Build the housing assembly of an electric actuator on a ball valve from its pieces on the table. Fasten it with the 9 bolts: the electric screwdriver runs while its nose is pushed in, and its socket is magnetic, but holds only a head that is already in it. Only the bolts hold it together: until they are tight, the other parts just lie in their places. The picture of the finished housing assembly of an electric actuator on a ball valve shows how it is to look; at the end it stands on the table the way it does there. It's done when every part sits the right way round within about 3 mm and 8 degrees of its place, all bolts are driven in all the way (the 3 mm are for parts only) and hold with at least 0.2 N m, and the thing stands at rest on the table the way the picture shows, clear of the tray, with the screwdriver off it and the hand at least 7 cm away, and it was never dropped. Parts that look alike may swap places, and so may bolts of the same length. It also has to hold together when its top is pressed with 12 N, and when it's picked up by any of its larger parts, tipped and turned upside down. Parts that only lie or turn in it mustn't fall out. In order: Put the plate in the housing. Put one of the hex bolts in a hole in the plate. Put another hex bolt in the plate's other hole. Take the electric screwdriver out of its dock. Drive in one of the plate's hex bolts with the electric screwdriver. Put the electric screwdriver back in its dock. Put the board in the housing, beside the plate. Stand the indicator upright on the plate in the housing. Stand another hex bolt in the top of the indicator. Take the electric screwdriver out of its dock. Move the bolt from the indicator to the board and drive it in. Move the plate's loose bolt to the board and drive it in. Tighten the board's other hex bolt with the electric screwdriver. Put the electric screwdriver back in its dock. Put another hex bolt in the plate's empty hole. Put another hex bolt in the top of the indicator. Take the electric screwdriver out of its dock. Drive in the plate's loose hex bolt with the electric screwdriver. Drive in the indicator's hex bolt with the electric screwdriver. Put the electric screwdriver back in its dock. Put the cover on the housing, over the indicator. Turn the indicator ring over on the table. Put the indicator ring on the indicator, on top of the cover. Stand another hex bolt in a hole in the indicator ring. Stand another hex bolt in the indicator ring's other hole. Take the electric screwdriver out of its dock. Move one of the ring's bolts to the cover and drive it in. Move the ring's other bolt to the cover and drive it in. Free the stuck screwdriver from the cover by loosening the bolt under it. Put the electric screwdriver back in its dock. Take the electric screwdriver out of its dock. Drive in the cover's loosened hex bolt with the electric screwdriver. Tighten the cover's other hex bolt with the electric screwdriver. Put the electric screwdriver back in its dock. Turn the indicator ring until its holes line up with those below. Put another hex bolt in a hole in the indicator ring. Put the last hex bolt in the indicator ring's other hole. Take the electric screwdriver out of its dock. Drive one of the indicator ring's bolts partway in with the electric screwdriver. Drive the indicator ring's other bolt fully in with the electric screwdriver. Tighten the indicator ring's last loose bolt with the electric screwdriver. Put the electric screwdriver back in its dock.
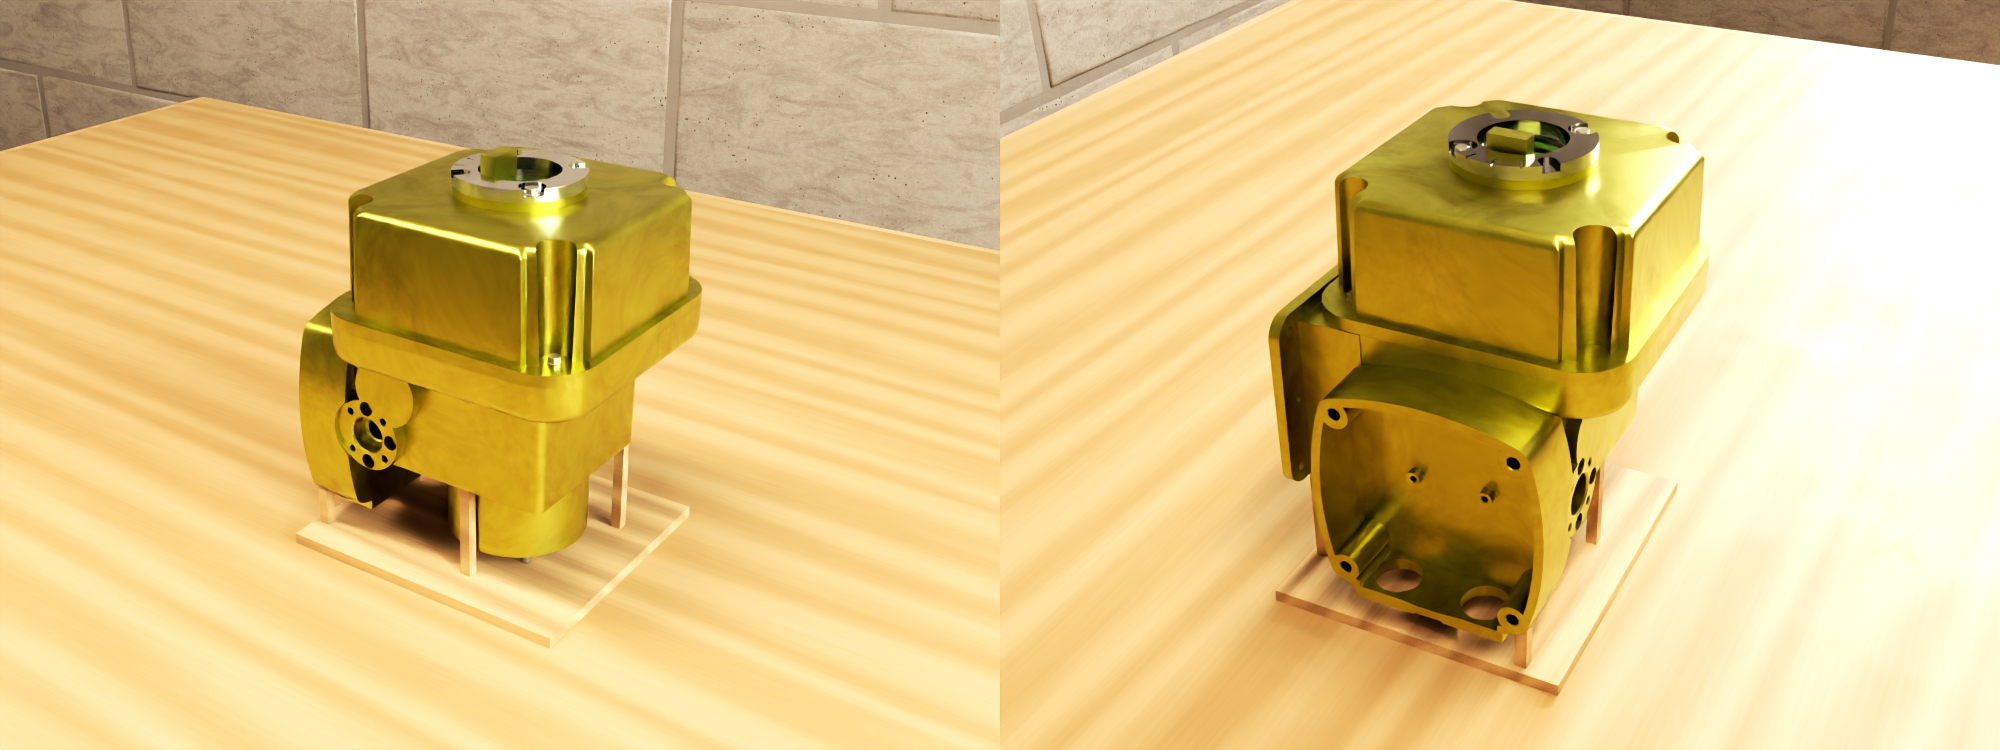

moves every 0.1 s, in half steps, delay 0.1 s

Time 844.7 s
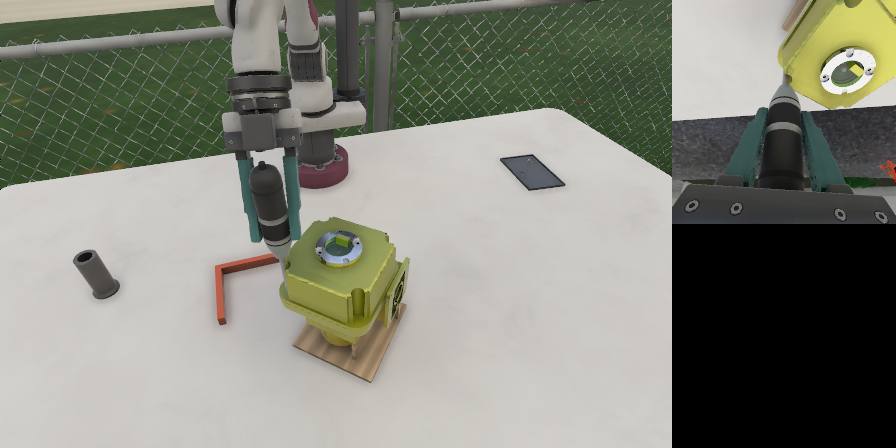C541 R479578333502591458600498500036

hold
hold
hold
hold
hold
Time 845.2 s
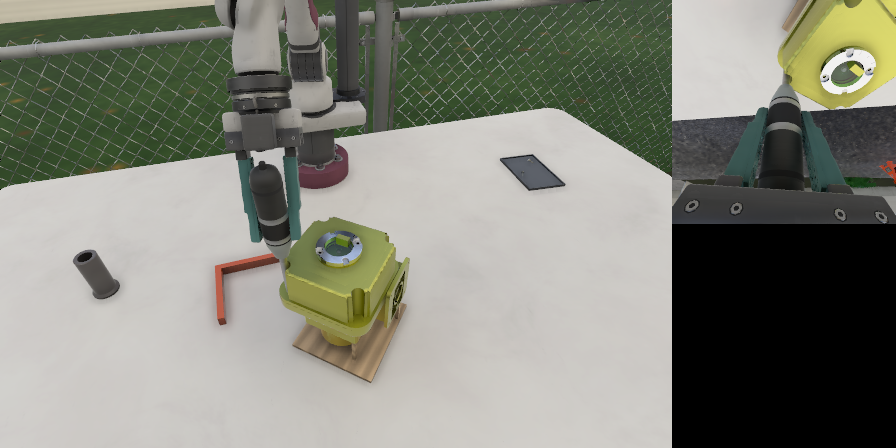C541 R479578333502591458600498500036

hold
hold
hold
hold
hold
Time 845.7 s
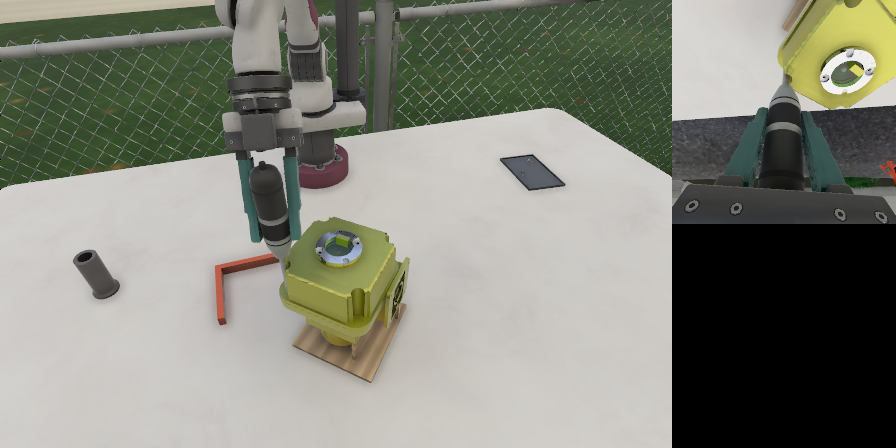C541 R479578333502591458600498500036

hold
hold
hold
hold
hold
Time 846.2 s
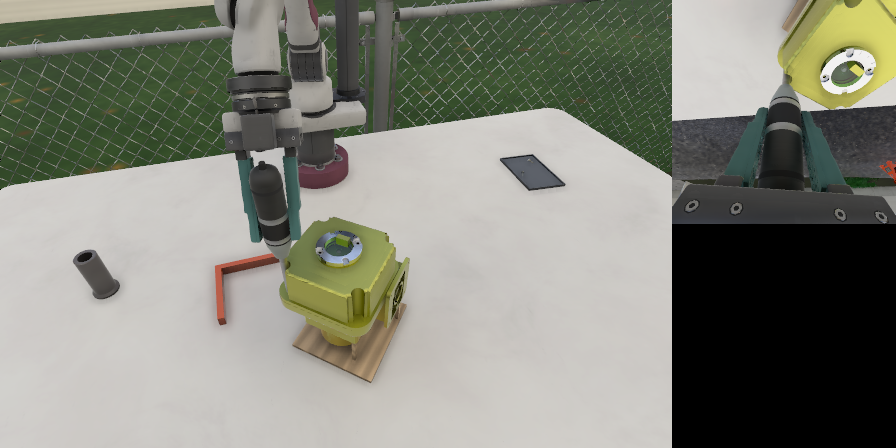C541 R479578333502591458600497500036

hold
hold
R498504501
hold
R498500501
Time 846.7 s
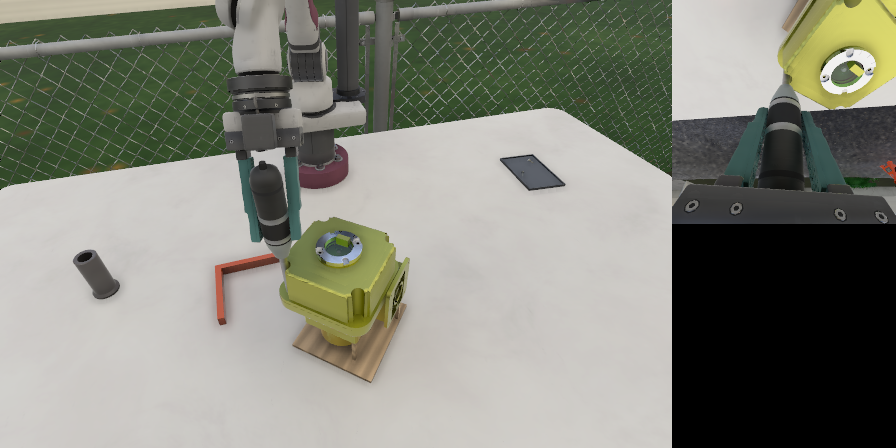C541 R479578333502591458600498500036

R498498501
R498498501
R498498501
R498496501
R496496502
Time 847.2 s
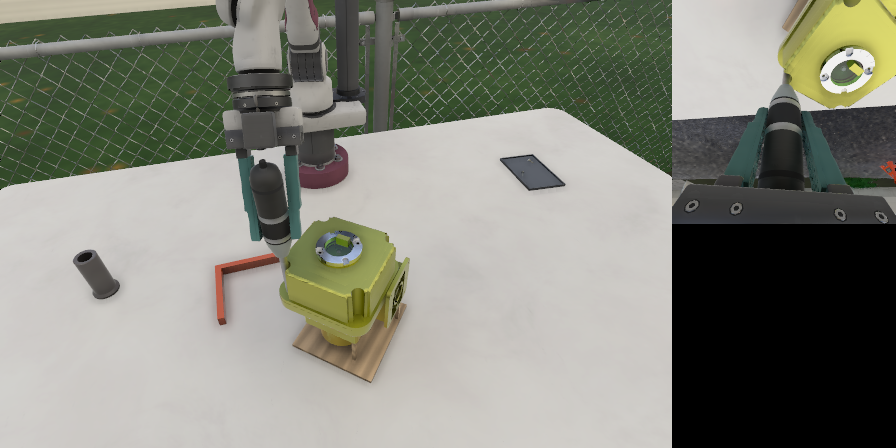C541 R479577333502591458600498500036

hold
hold
hold
hold
hold
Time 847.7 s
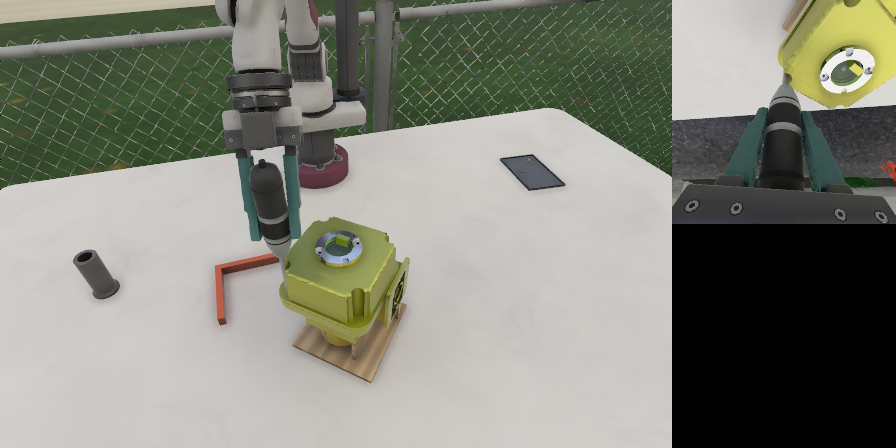C541 R479577333502591458600498500036

hold
hold
hold
R498498501
R498500501
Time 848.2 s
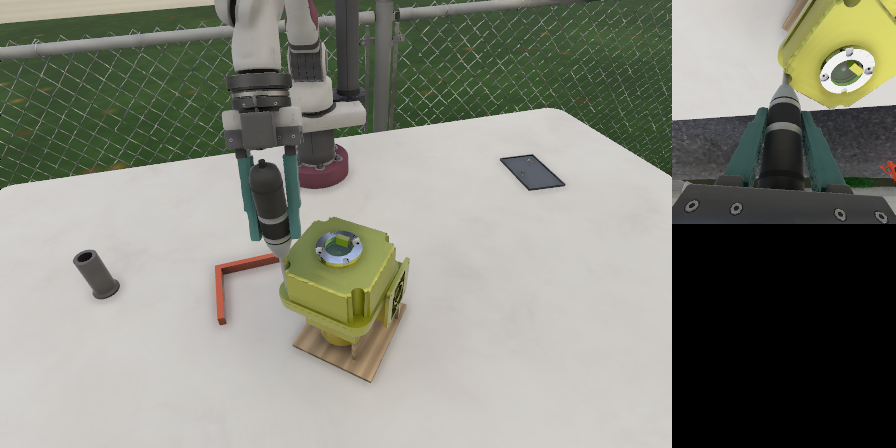C541 R479577333502591458600498500036

R498502501
R498504501
hold
hold
hold
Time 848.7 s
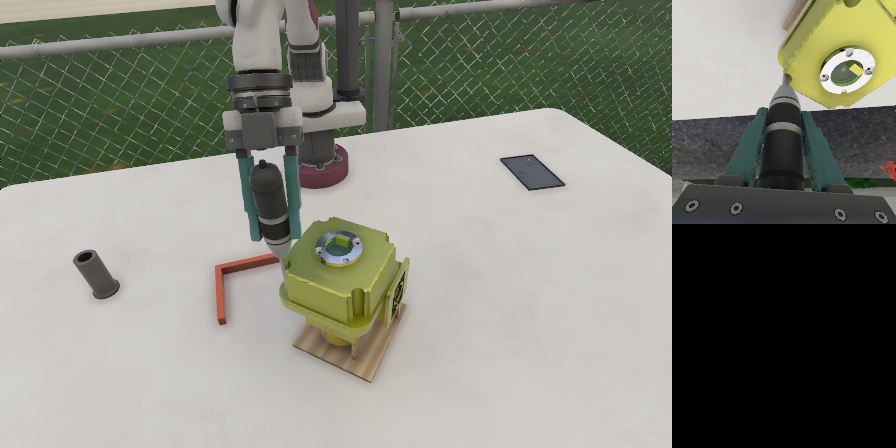C541 R479577333502591458600498500036

hold
hold
hold
hold
hold
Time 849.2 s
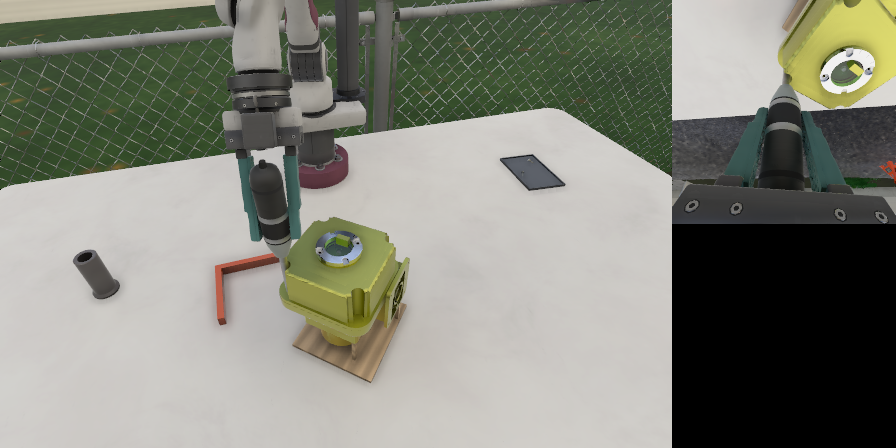C541 R479577333502591458600498500036

hold
hold
hold
hold
hold
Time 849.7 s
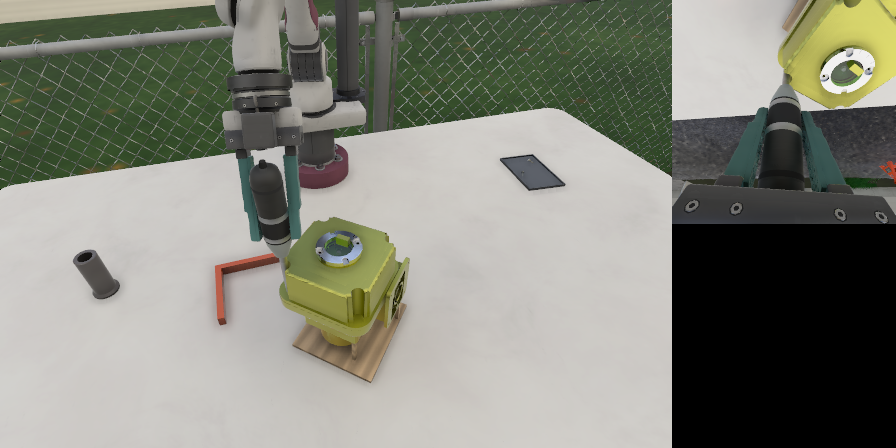C541 R479577333502591458600498500036

hold
hold
hold
hold
hold
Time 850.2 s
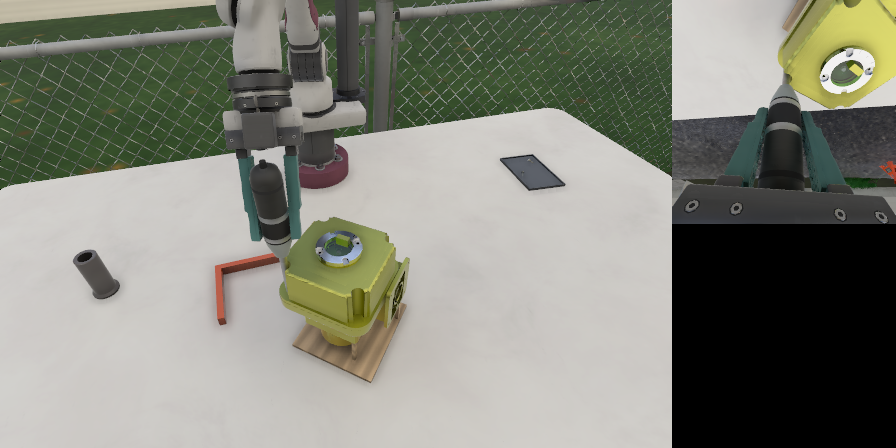C541 R479577333502591458600498500036

hold
hold
hold
hold
hold
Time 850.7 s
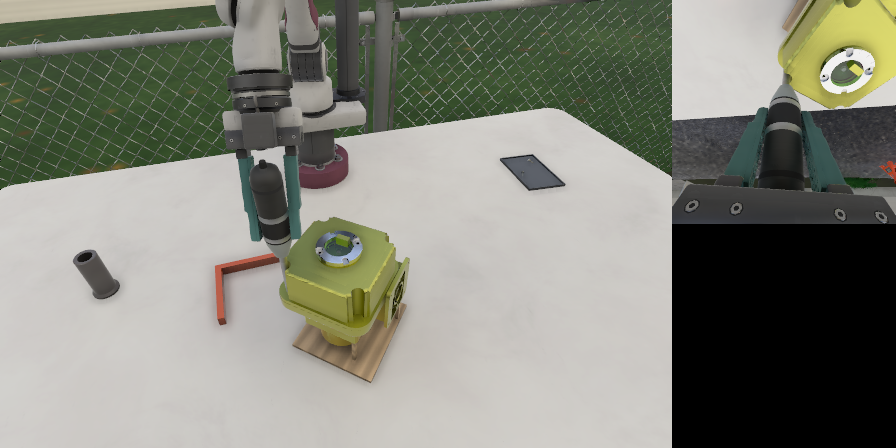C541 R479577333502591458600498500036

hold
hold
hold
hold
hold
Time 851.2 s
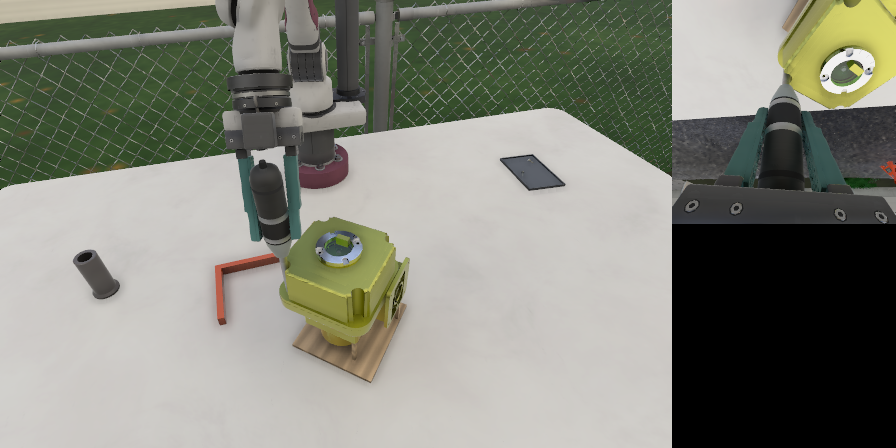C541 R479577333502591458600498500036

hold
hold
hold
hold
hold
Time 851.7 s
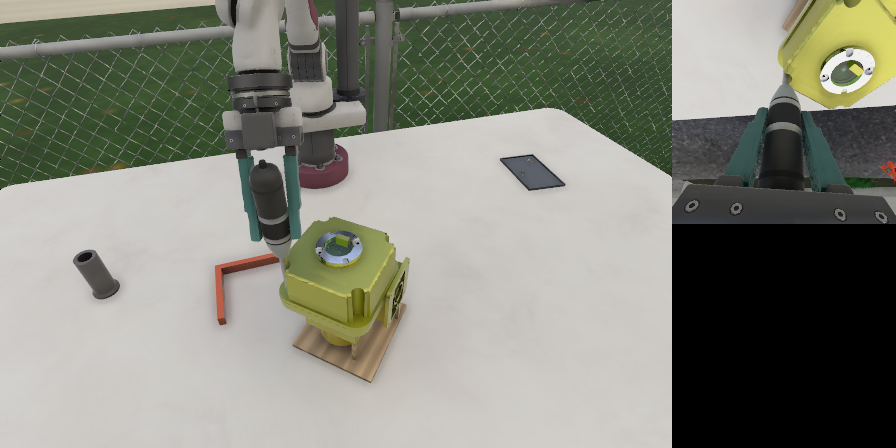C541 R479577333502591458600498500036

hold
hold
hold
hold
hold
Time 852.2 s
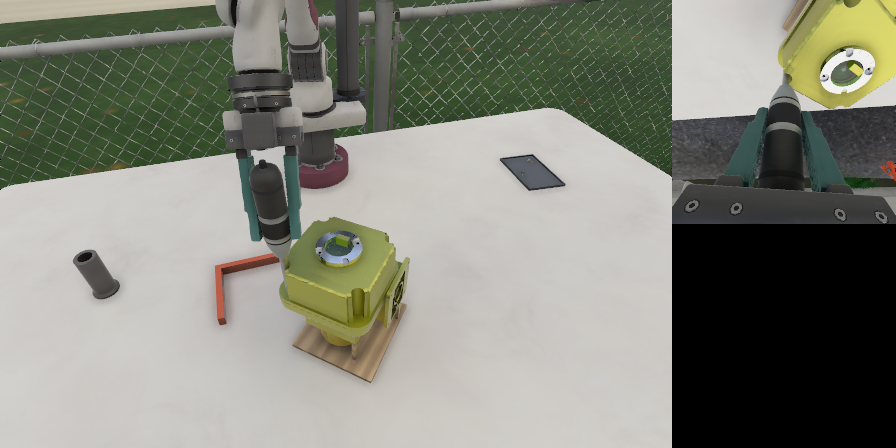C541 R479577333502591458600498500036

hold
hold
hold
hold
hold
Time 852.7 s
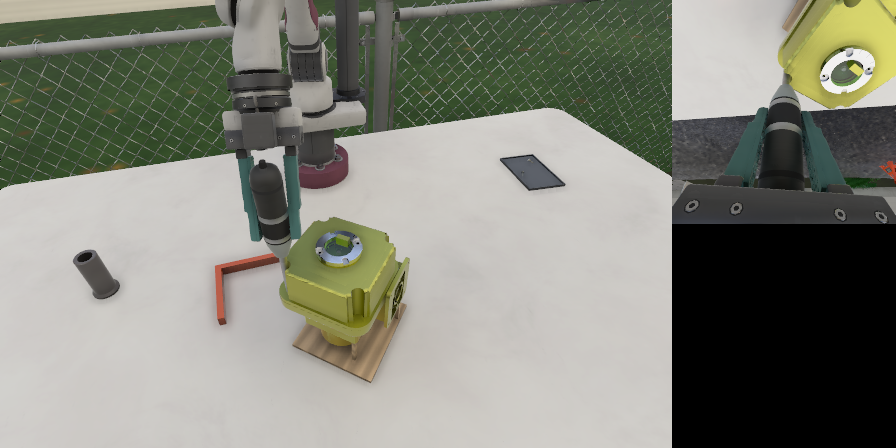C541 R479577333502591458600498500036

hold
hold
hold
hold
hold
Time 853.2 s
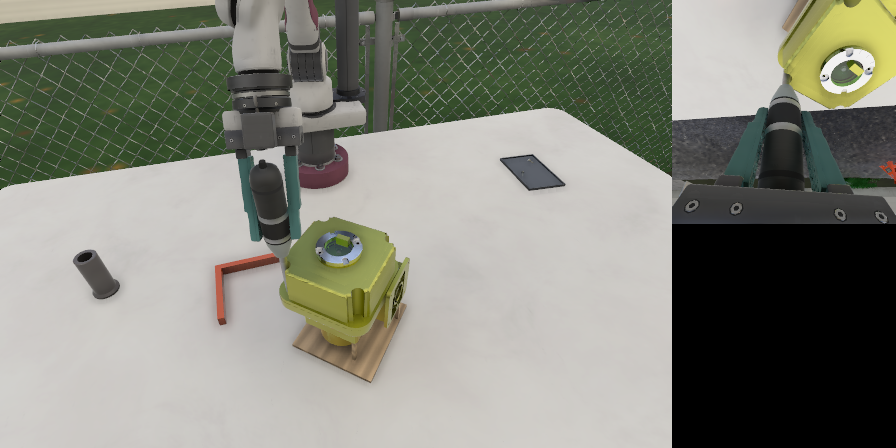C541 R479577333502591458600498500036

hold
hold
hold
hold
hold
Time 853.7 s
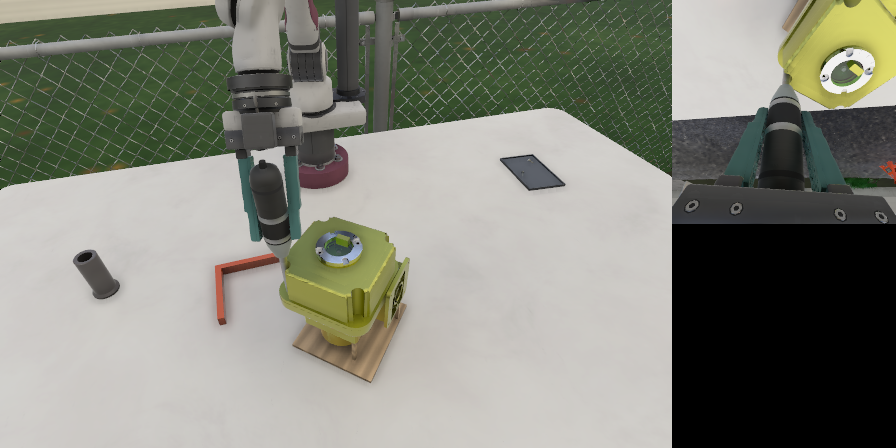C541 R479577333502591458600498500036

hold
hold
hold
hold
hold
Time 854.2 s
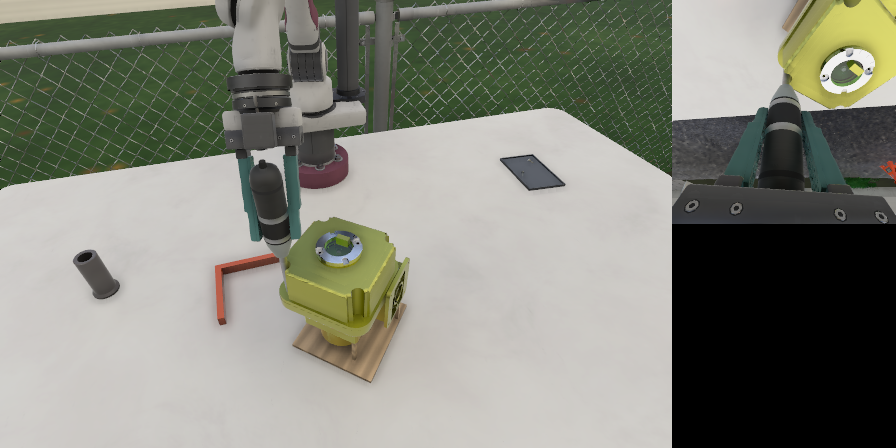C541 R479577333502591458600498500036

hold
hold
hold
hold
hold
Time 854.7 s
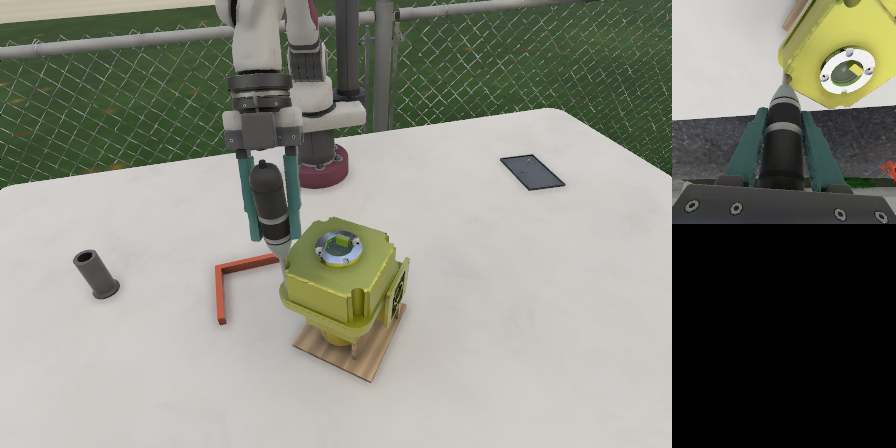C541 R479577333502591458600498500036

hold
hold
hold
hold
hold
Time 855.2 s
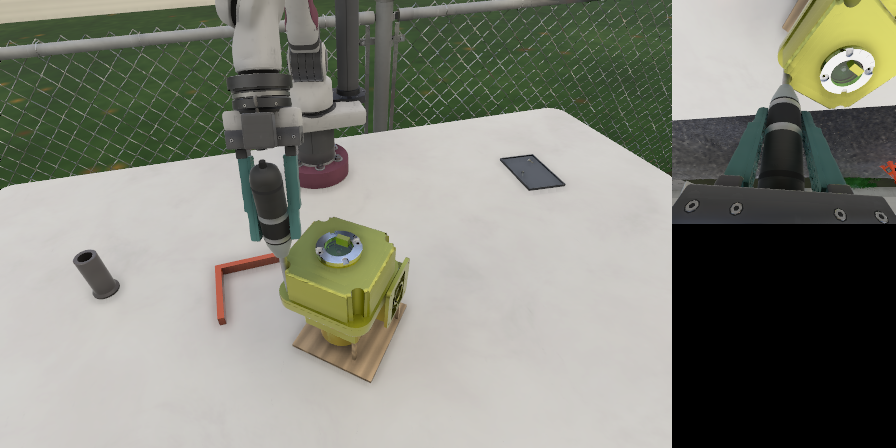C541 R479577333502591458600498500036

hold
hold
hold
hold
hold
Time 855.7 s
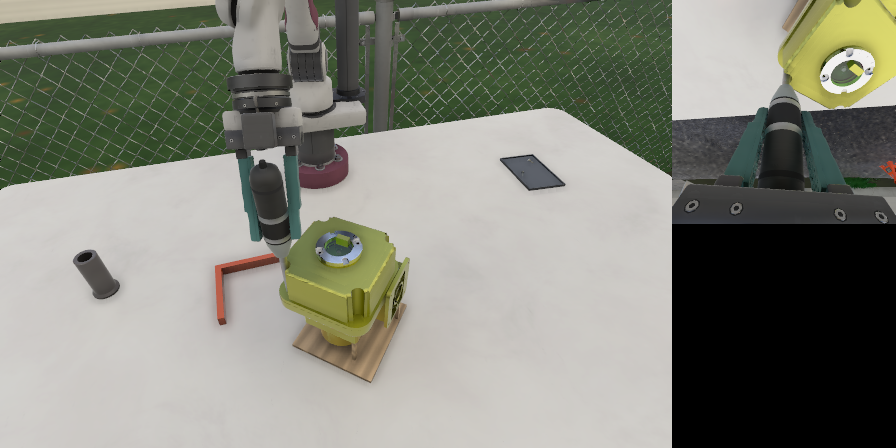C541 R479577333502591458600498500036

hold
hold
hold
hold
hold
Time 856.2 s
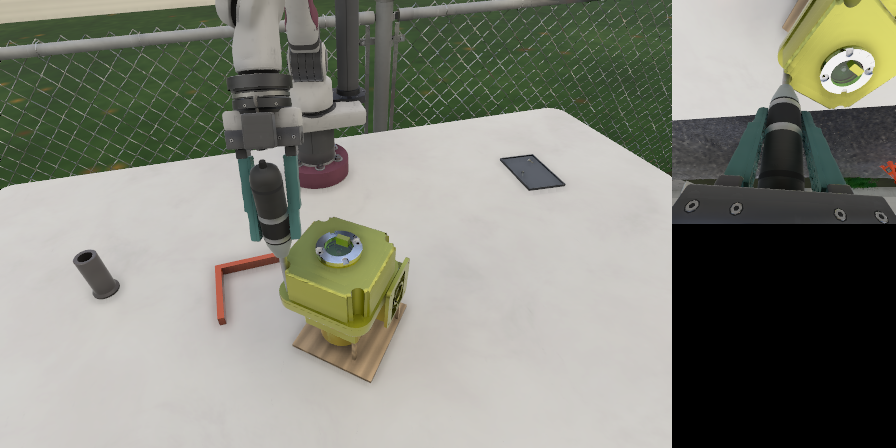C541 R479577333502591458600498500036

hold
hold
hold
hold
hold
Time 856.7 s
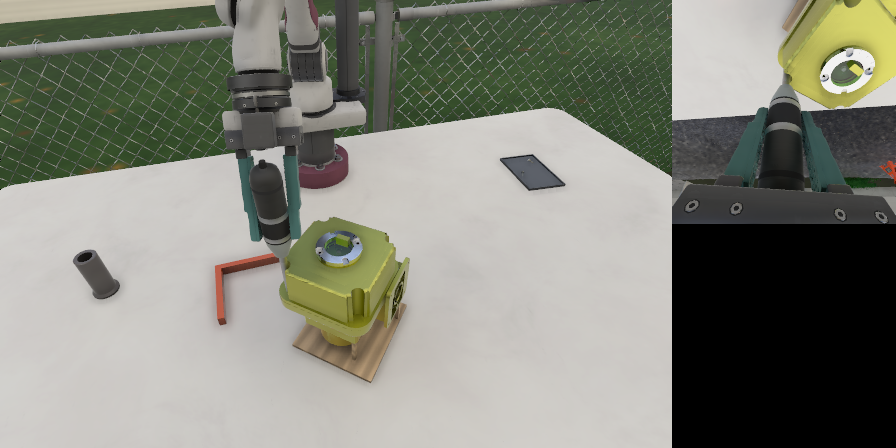C541 R479577333502591458600498500036

hold
hold
hold
hold
hold
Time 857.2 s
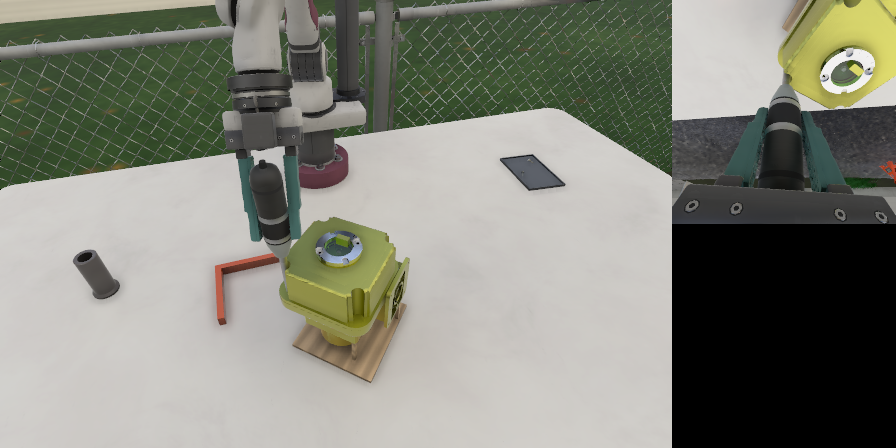C541 R479577333502591458600498500036

hold
hold
hold
hold
hold
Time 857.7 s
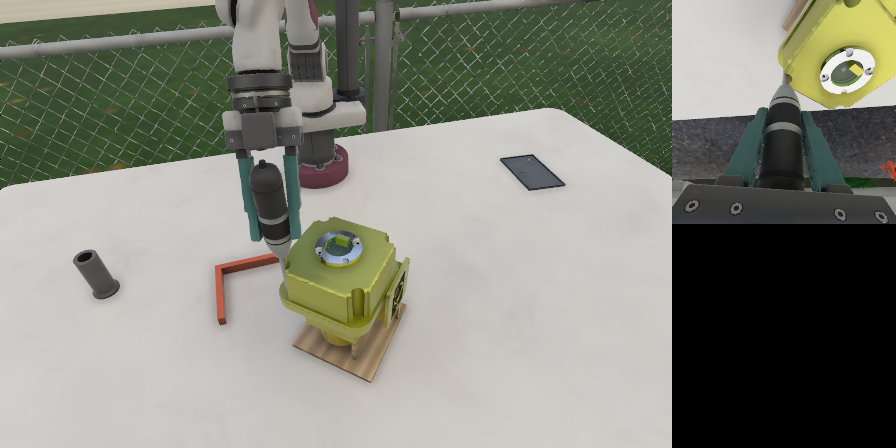C541 R479577333502591458600498500036

hold
hold
hold
hold
hold
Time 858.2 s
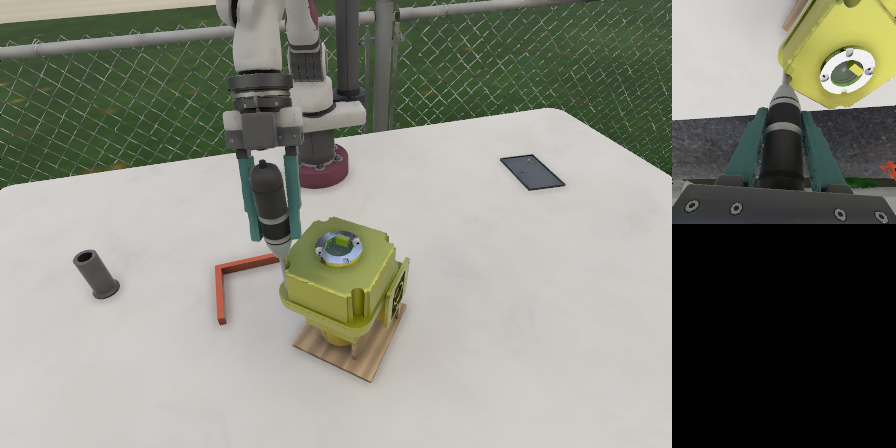C541 R479577333502591458600498500036

hold
hold
hold
hold
hold
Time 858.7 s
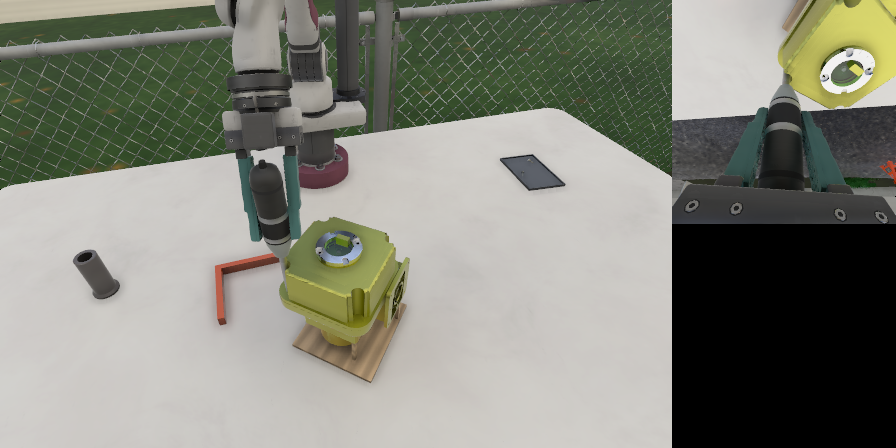C541 R479577333502591458600498500036

hold
hold
hold
hold
hold
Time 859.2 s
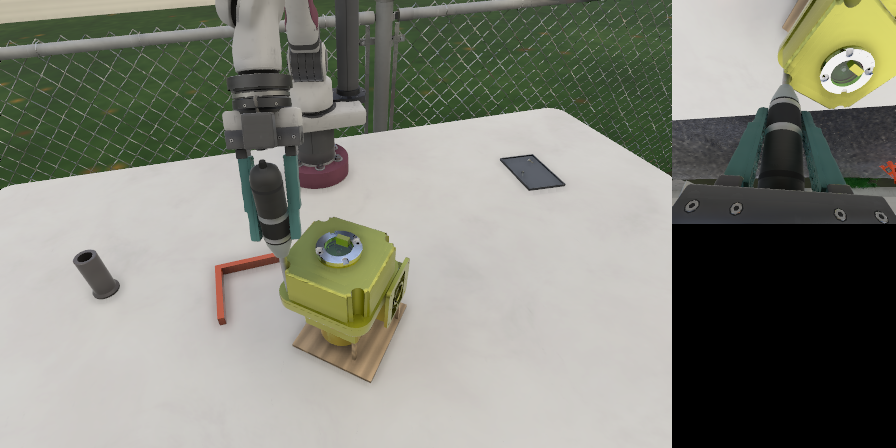C541 R479577333502591458600498500036

hold
hold
hold
hold
hold
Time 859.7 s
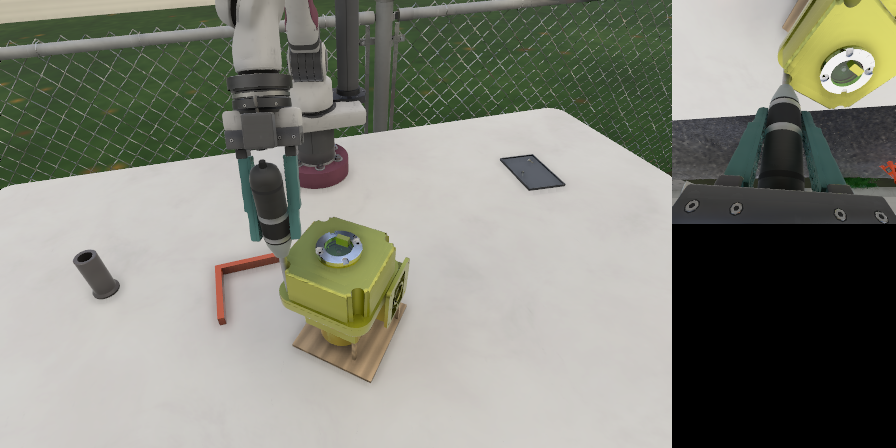C541 R479577333502591458600498500036

hold
hold
hold
hold
hold
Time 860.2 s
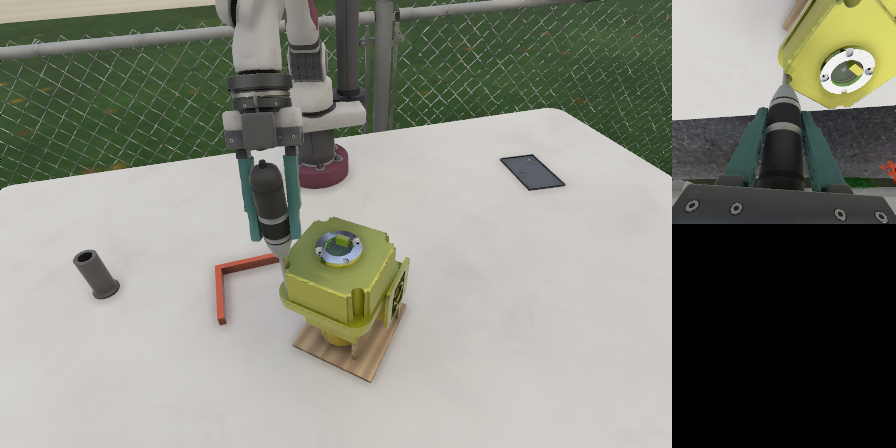C541 R479577333502591458600498500036

hold
hold
hold
hold
hold
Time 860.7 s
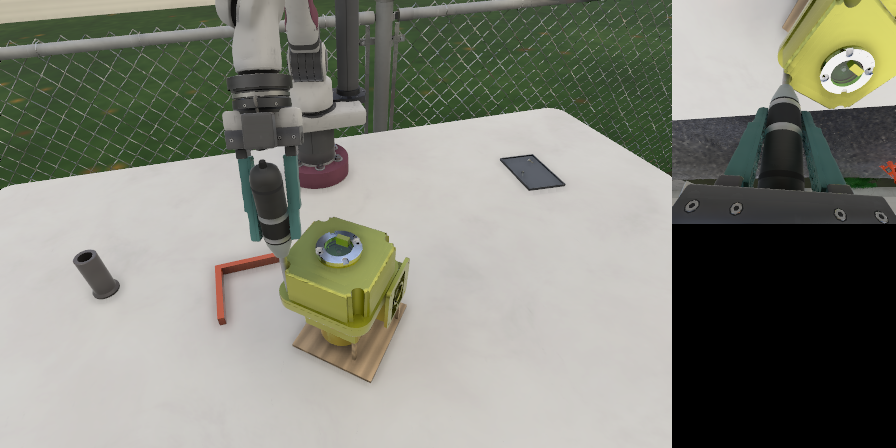C541 R479577333502591458600498500036

hold
hold
hold
hold
hold
